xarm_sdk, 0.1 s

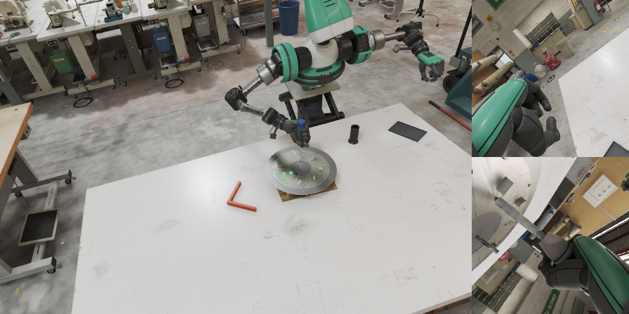R 595 -316 177, 99 -9 -8, 8 99 -14, 0, tips 35 64 102, 20 38 69, 6 36 68, -9 32 64, -22 30 62. L 529 298 270, 42 0 -91, -91 1 -42, 2, tips 17 -34 106, 18 -60 108, 7 -43 74, -10 -40 66, -21 -39 59. Base. Camera 1562 -770 1064, -75 12 -66, 26 96 -13
right.set_servo_cartesian([595.3, -316.2, 176.9, -121.2, 80.9, -126.3])
right.set_gripper_position(0)
right.move_thumb(35.1, 64.0, 102.5)
right.move_index(19.9, 37.5, 68.6)
right.move_middle(5.8, 36.1, 68.3)
right.move_ring(-9.2, 31.6, 63.9)
right.move_little(-21.7, 30.2, 61.8)
left.set_servo_cartesian([528.9, 297.7, 270.2, -154.9, 0.0, -90.4])
left.set_gripper_position(22)
left.move_thumb(17.4, -34.2, 106.2)
left.move_index(18.1, -60.0, 107.5)
left.move_middle(6.6, -43.3, 74.3)
left.move_ring(-10.0, -40.1, 66.0)
left.move_little(-21.1, -38.8, 59.4)
base.move(0.0, 0.0, 0.0)

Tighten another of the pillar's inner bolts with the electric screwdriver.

right.set_servo_cartesian([596.3, -315.6, 173.6, -120.4, 80.9, -125.5])
right.move_thumb(34.2, 65.9, 101.7)
right.move_index(20.9, 43.5, 55.6)
right.move_middle(6.3, 43.2, 56.4)
right.move_ring(-11.0, 41.6, 55.9)
right.move_little(-21.6, 39.2, 48.7)
left.set_servo_cartesian([529.4, 297.5, 270.1, -154.9, 0.0, -90.4])
left.move_thumb(17.3, -34.2, 106.2)
left.move_index(18.0, -59.9, 107.4)
left.move_middle(6.6, -43.4, 74.5)
left.move_ring(-9.7, -40.7, 65.8)
left.move_little(-20.9, -38.8, 59.5)
